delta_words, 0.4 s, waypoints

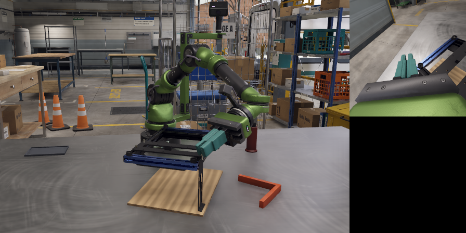R 68 250 749, -70 39 -59, -64 1 77, 6. Camera 431, 0 22 97, 100 0 0

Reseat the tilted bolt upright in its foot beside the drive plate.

R left 8 down 2 away 12 close 6
